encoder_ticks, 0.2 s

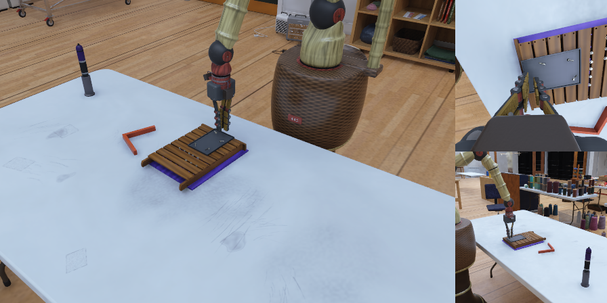R joints 23 12 46 100 0 22 -99, 450 -173 82, 0 0 -100, 97 -24 0, 11. Torso joints 255. Base. Camera 1427 565 828, -66 -48 -58, -59 81 0
2304,2185,2568,3187,2049,2300,925,11,255,0,0,2048

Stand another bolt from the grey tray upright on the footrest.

2307,2187,2567,3184,2049,2303,922,11,255,0,0,2048
